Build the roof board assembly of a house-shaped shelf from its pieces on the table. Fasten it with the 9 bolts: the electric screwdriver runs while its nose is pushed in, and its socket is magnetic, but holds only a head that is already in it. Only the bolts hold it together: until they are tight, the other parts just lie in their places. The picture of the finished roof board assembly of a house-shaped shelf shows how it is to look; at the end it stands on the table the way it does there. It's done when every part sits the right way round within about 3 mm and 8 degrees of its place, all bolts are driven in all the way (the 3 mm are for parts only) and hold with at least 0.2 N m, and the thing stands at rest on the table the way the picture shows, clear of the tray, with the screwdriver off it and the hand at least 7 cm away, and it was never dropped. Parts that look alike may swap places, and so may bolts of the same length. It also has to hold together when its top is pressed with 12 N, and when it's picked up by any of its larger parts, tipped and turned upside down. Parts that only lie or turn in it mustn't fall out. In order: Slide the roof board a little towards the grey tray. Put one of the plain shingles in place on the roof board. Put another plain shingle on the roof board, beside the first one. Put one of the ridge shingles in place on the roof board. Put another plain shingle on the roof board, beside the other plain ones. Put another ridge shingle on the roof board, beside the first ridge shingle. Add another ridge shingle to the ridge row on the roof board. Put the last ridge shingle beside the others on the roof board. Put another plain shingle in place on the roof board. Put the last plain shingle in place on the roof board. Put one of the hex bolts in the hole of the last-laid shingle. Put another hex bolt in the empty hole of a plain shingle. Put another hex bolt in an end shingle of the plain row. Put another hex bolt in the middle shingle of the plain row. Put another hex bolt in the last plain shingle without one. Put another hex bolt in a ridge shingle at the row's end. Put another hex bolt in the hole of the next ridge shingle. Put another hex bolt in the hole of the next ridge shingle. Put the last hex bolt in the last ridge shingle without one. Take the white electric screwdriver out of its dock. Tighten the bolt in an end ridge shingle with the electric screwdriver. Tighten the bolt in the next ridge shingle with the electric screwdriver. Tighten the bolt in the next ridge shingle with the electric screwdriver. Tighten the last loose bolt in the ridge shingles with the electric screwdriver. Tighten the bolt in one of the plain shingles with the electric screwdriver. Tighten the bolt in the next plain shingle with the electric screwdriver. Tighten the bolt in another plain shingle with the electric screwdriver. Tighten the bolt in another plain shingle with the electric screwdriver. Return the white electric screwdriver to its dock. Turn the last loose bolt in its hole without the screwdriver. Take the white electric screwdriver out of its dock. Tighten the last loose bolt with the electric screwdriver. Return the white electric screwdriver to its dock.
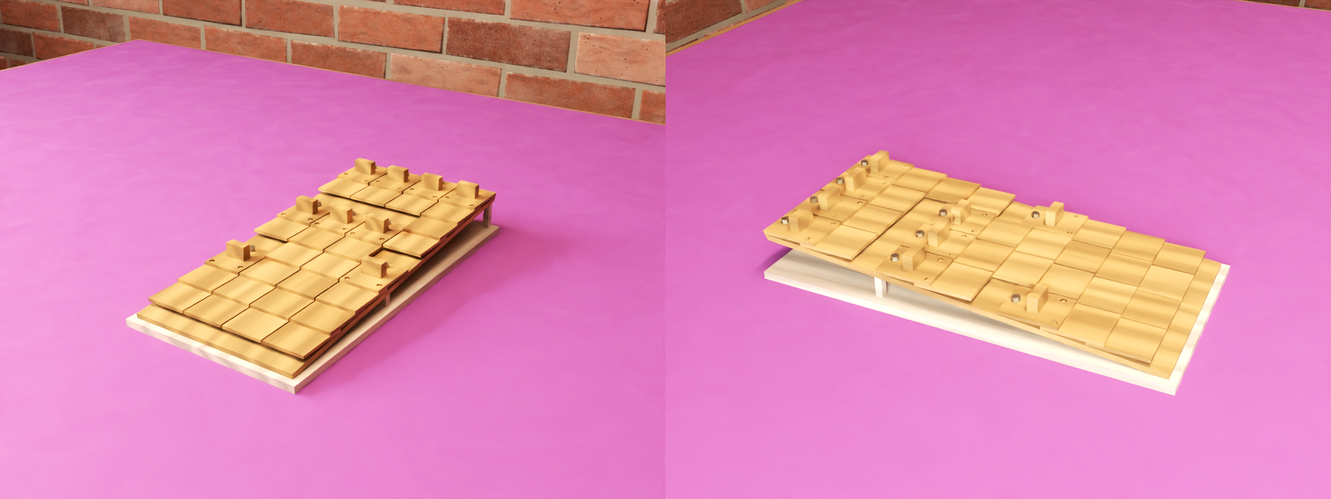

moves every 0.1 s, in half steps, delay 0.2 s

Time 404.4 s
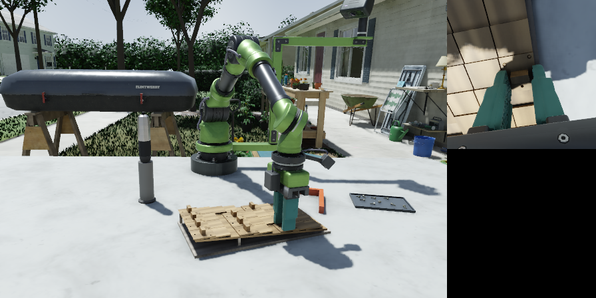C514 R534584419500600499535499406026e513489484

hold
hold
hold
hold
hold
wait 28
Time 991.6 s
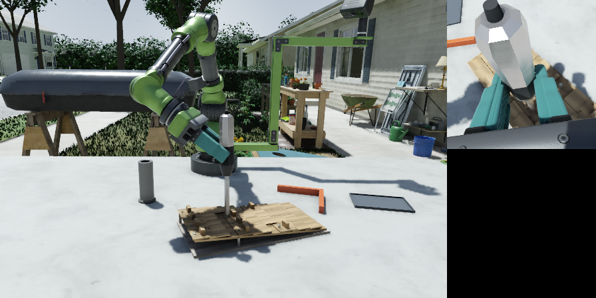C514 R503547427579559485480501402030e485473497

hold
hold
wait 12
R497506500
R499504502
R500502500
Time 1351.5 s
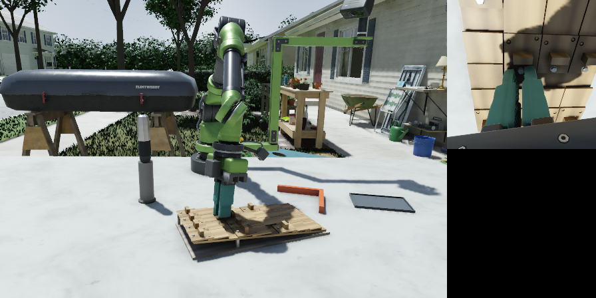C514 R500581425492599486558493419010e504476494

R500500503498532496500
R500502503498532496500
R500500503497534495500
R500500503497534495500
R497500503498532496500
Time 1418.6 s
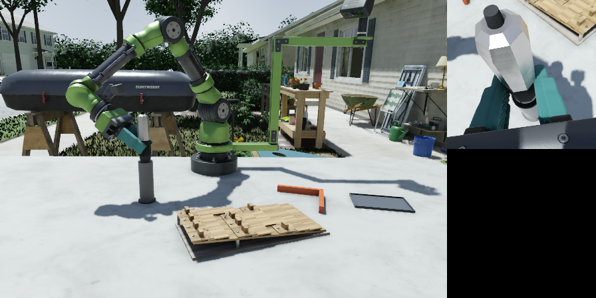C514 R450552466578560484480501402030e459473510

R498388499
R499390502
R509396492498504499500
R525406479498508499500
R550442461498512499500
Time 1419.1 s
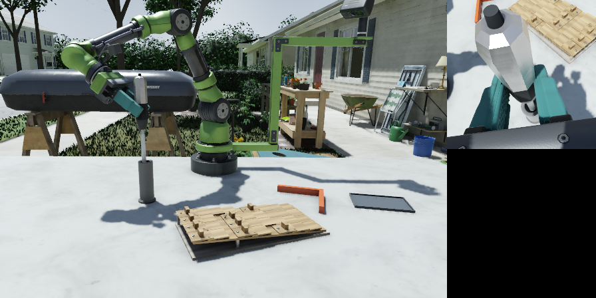C514 R449526466578561484480500402030e464467518

R574482444501518498500
R586504436501522498500
R588510433500522500500
R588514433498522499500
R588516433498524499500
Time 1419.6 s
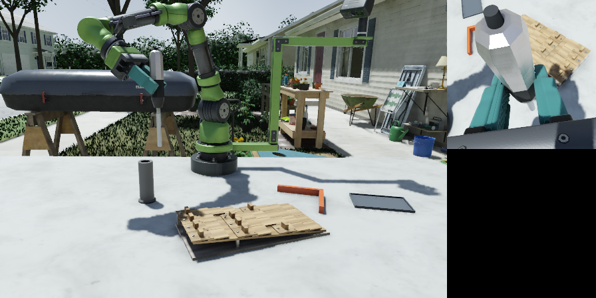C514 R464514454575560474467500406030e475463522

R587522431500524500500
R584530432500522500500
R581536432500522500500
R579538435499522502500
R568544445499518502500
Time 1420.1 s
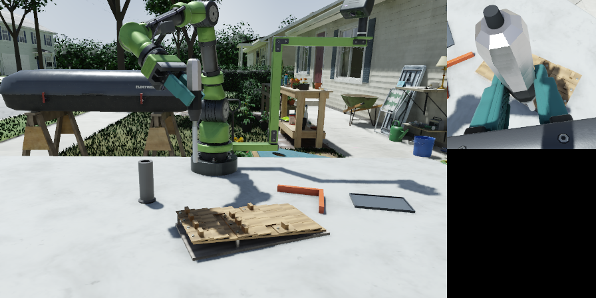C514 R488519436569560459449500414030e484461524

R554552456500514500500
R536560472500510500500
R519564487
R508556496
R503542500
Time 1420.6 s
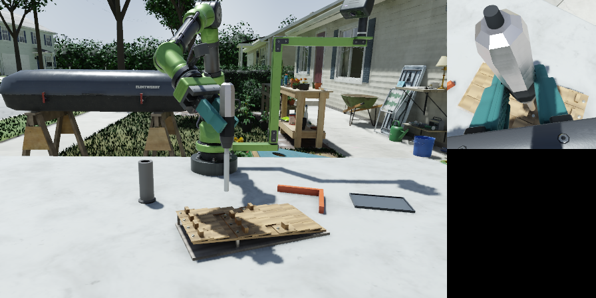C514 R504532423562561450437500422030e487462518

R499524502
hold
hold
hold
R500498500498502499500
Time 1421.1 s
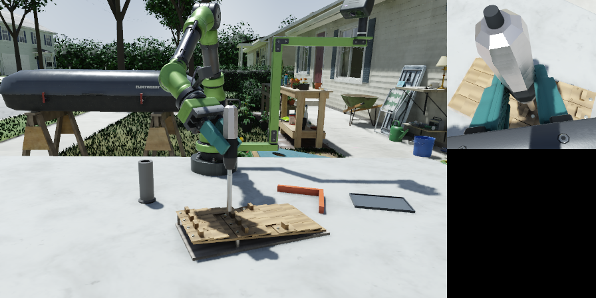C514 R505542422561561449436500423030e487464514

hold
hold
hold
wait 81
R496504505
R491508511
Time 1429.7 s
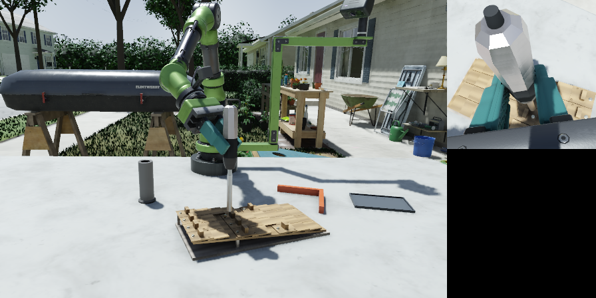C514 R505541422561560449436500423030e487464514

R489508514499500502500
R491508514
R494506508
hold
hold
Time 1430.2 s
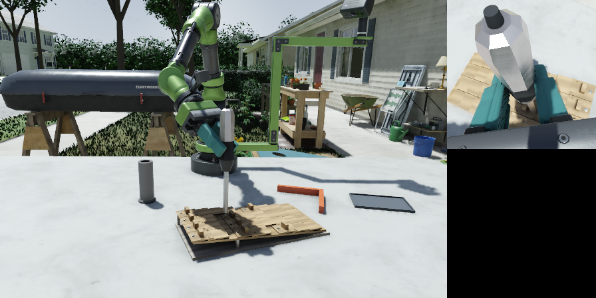C514 R503544425561561448436499423030e486463515

R500500500
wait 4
R502500501
R502504501
hold
R500504500
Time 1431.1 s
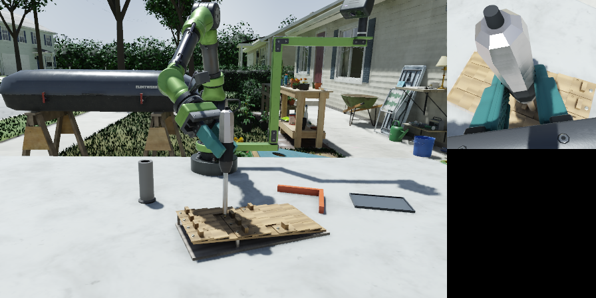C514 R503544425561561448436499423030e486463515

R498506499
R498508499
R500508500
R500508500
R499508502
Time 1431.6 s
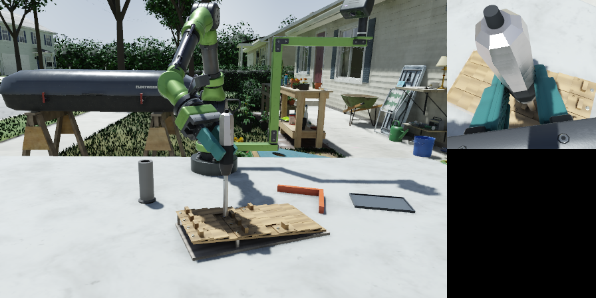C514 R503546425561560448436499423030e486464514

hold
R498508499
hold
R500506497502500501500
R498506499
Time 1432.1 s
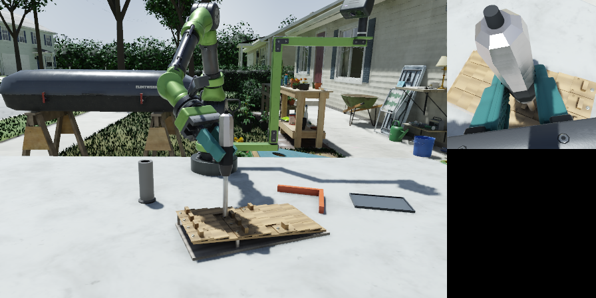C514 R503546425561560448436499423030e486464514

R498508499
R497510500500500500500
hold
hold
hold
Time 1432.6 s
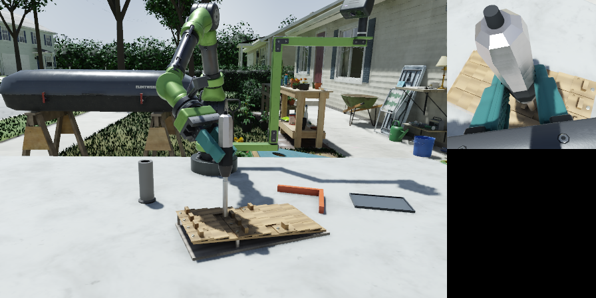C514 R503547425562560449436500423030e485464513

hold
hold
hold
hold
R500508500
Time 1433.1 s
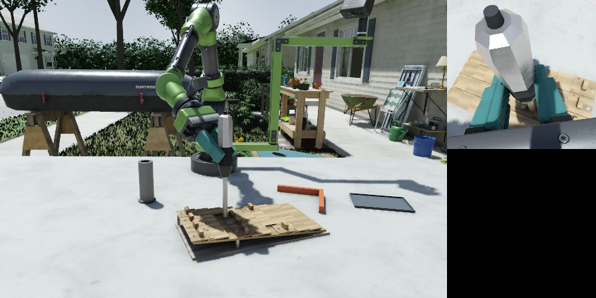C514 R503547425562560449436500423030e485464513

R500510500
R500510500
hold
R499510502
hold
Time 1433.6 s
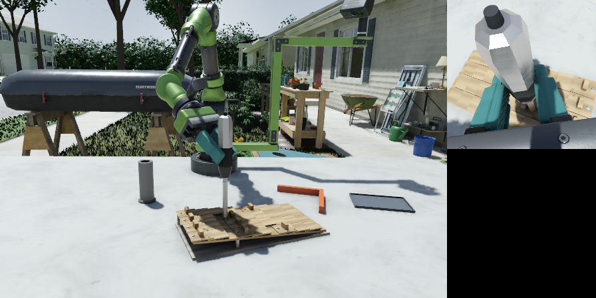C514 R503547425562560449436501423030e485464513

hold
hold
R500510500
hold
hold
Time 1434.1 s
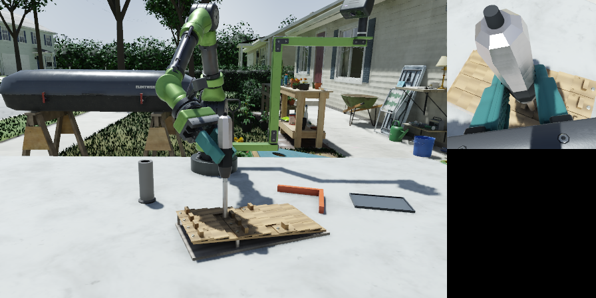C514 R503547425562560449436500423030e485465512

hold
hold
R500510500
hold
hold
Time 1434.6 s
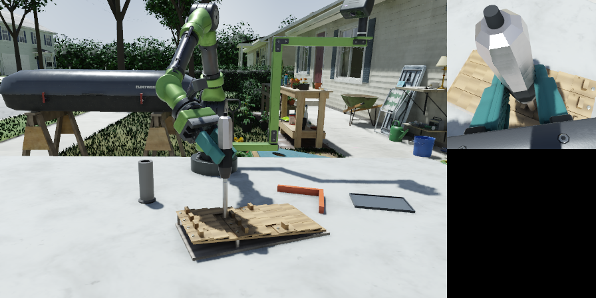C514 R503547425562560449436500423030e485465512

R499510502
hold
hold
hold
hold
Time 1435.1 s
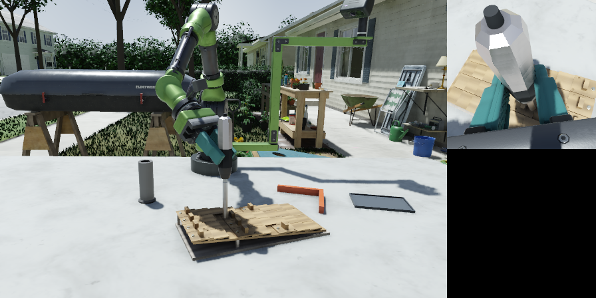C514 R503548425562560449437500423030e485465512

R500510500
hold
hold
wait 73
R501504498502500504500
R504496495503500505500
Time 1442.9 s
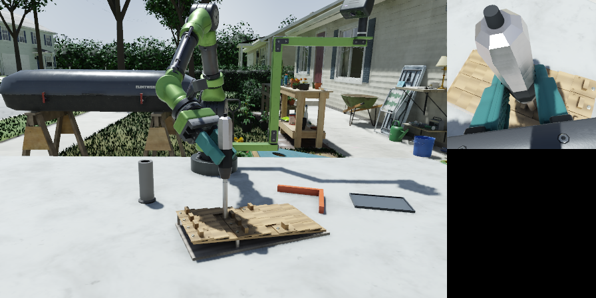C514 R503548425562560449436501423030e485465512

R512498489507500511500
R521504481513500519500
R527506476518500522500
R530506476516500521500
R531508474515500523500
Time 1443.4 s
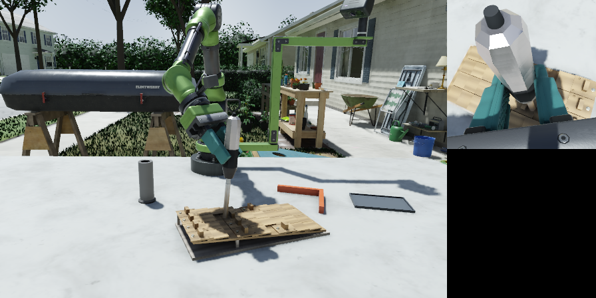C514 R506547422555570455436501423030e488465512

R531508474514500521500
R525506479510500516500
R518504484505500509500
R512498489502500504500
R507492495
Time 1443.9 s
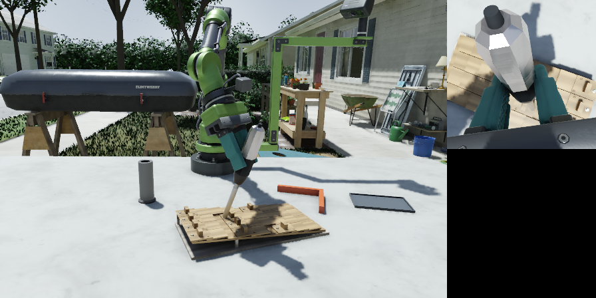C514 R513550416539587468436500423030e495468506

R501484498
R499472502
R494452508498498499500
R486432517
R468426530497494495500
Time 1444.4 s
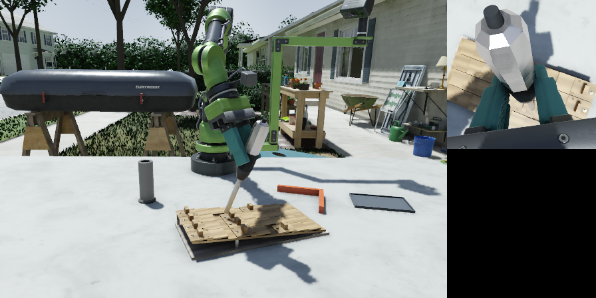C514 R514545415538587468436500423030e497468506

R448434548494488492500
R434446559492484491500
R430454564493484489500
R430462564494482488500
R428466563494482488500
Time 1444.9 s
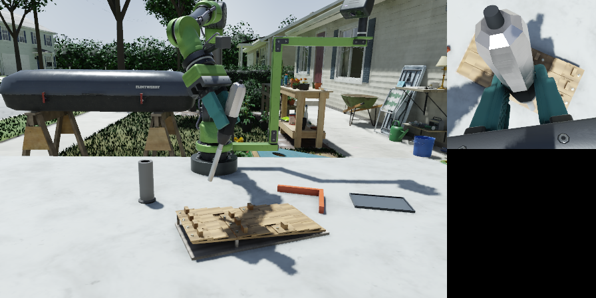C514 R502528427546583468444499417030e491462518

R423470563494482488500
R420472564494482488500
R418474562494482488500
R416474558496482486500
R416478558496482486500
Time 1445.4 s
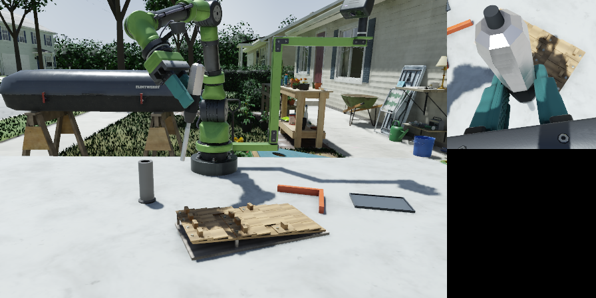C514 R481520444560575472458500409030e486460526

R417480561494482485500
R416484558496482486500
R417490554497482485500
R431510544497486487500
R448532532498490490500
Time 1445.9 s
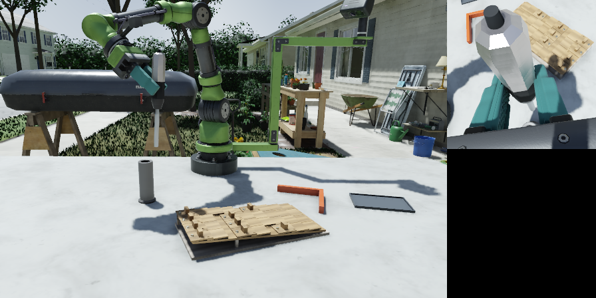C514 R459514460573566479473500404030e478462522

R469540519499492494500
R487536507
R497524500
hold
hold
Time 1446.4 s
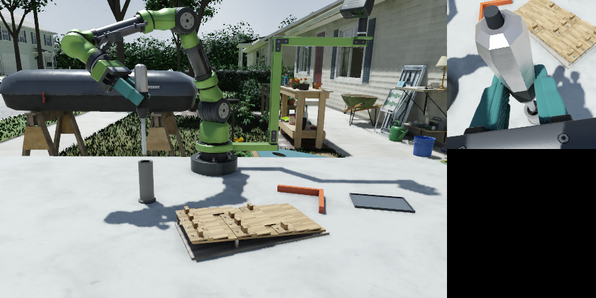C514 R449522466578561484480500402030e468467517

hold
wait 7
R500504500
R500516500
R500530500
R500542500
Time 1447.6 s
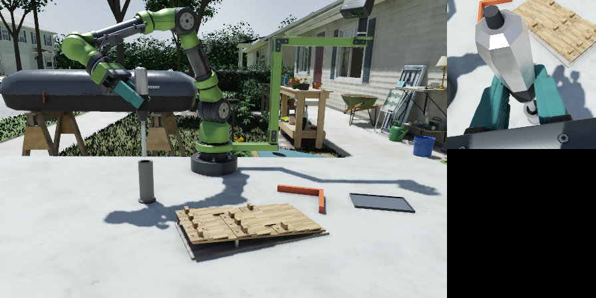C514 R449524466578561484480500402030e468467516

R500552500
R500560500
R499564502
R497566500
R496558499
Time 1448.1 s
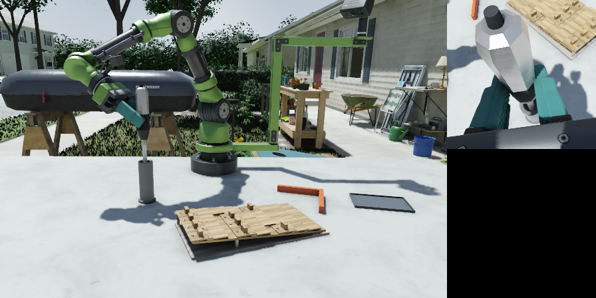C514 R449537466578561484480500402030e466469512

R497540500
R500526500
R503520500
R502518501
R500516500
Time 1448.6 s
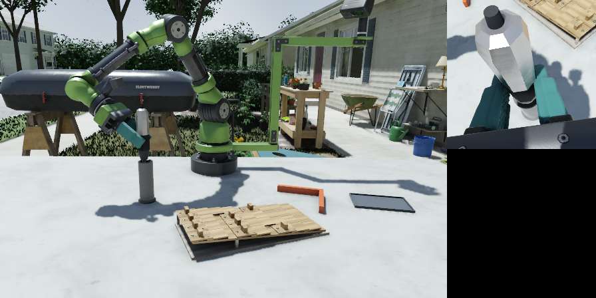C514 R449550466578561484480500402030e462473507

R498512499
R497506500500500500500
hold
hold
hold
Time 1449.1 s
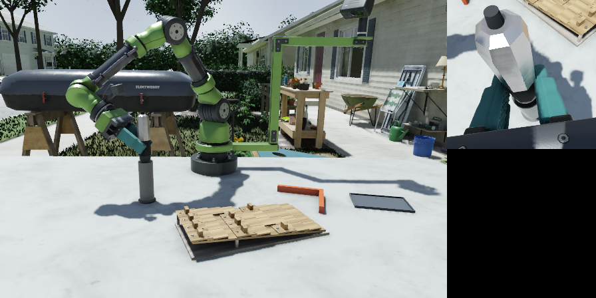C514 R450553466578560484480500402030e461475506

R496502499499500502518
hold
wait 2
R500500500502500501513
R493492502
R482480503
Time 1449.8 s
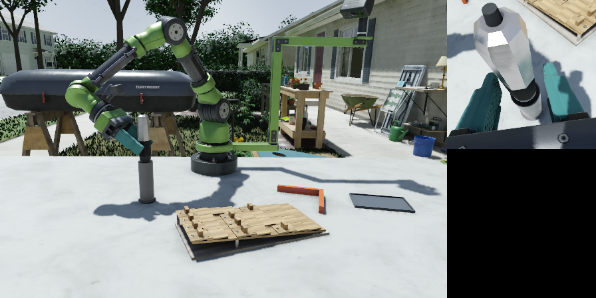C514 R449553466578560484480500402048e461475505

R467470506
R454462509
R453462510
R456464510
R465472508
